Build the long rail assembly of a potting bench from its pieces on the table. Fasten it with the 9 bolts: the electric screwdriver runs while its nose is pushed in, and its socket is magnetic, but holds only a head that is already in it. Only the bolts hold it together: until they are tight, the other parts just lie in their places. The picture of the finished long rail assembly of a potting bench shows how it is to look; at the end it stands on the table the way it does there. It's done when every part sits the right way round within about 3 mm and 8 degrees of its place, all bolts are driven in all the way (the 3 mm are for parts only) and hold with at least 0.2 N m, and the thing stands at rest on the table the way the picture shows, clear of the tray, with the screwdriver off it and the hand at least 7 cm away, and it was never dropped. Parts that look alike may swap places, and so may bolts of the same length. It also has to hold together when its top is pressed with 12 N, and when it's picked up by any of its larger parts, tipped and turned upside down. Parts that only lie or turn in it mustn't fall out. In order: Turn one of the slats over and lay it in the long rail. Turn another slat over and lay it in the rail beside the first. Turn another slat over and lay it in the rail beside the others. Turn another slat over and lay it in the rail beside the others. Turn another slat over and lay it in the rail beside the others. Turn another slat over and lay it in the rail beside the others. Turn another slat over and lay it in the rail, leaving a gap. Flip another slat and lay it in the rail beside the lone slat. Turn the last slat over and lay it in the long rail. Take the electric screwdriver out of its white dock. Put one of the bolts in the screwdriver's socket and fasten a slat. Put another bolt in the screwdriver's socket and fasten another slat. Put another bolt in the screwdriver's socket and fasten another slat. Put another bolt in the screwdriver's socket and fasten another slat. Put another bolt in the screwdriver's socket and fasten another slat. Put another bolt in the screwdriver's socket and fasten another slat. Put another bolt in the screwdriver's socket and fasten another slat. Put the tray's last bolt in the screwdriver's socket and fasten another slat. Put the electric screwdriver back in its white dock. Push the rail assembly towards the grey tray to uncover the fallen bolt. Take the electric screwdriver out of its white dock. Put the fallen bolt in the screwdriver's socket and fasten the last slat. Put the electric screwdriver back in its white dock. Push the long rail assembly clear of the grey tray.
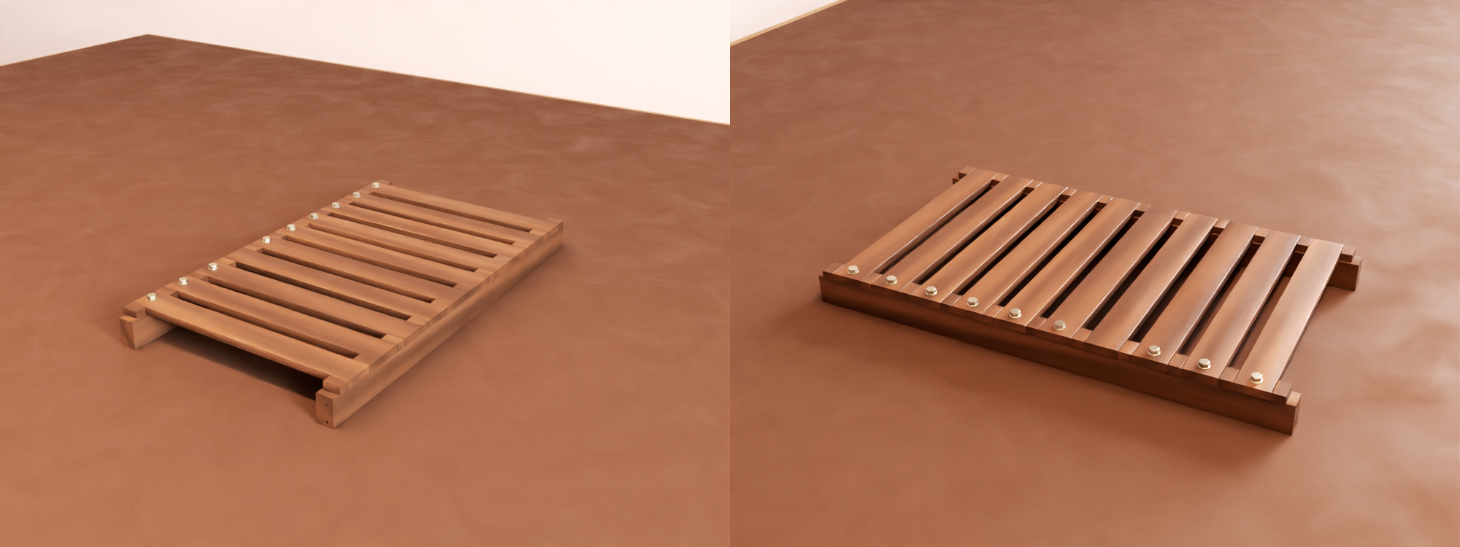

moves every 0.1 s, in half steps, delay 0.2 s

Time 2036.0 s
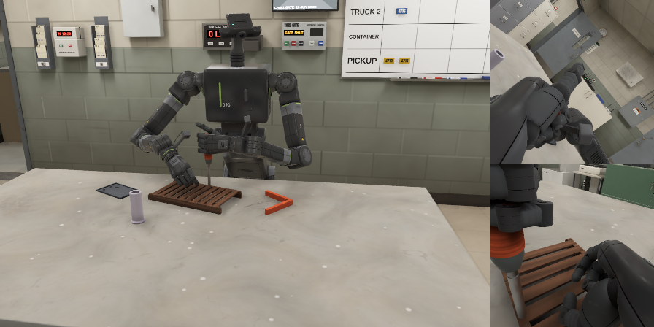C518 R449645626556582488519474405007t517531606i518563608m507544574r490540566l478540559e383622715 L449602646420488559557517580000t568406580i522461571m505467562r489468561l472458572e555637688

hold
hold
hold
L502504500
